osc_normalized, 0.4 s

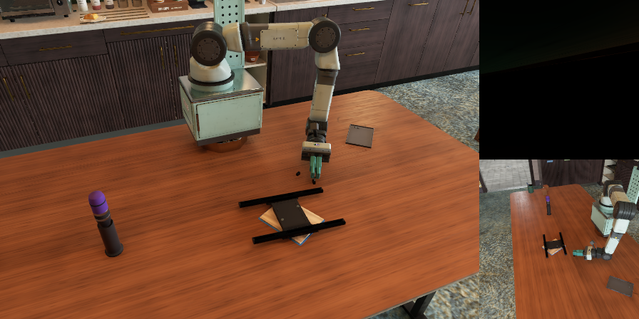R 361 203 799, 85 -49 -20, 50 87 0, 6. Camera 1099 -329 1505, -76 28 -59, 35 94 -1

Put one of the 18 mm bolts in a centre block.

[0.000, -0.001, -0.026, 0.000, 0.000, 0.000, 1.00]
